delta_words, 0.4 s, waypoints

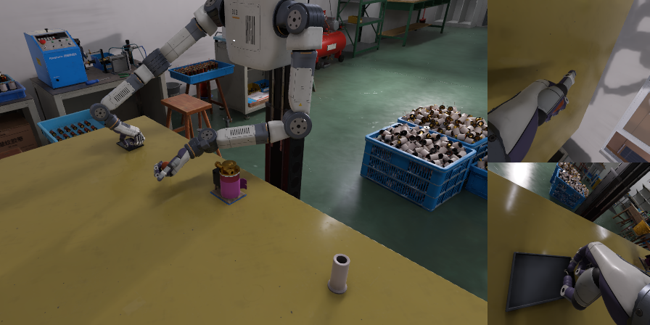R -514 711 1374, 3 100 0, 97 -3 26, 2, tips 17 35 107, 18 59 108, 6 44 74, -10 40 66, -21 39 59. L -336 579 1005, -95 -26 -16, 15 -85 50, 0, tips 65 -95 80, 22 -50 83, 5 -48 82, -12 -44 79, -30 -52 78. Base. Camera 712, -1 50 86, 100 2 0

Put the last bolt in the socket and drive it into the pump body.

R left 3 down 5 near 1t500500500i500500500m500500500r500500500l500500500 L right 0 tipaway 0t500500500i500500497m500500496r500500497l500500500 B500500500
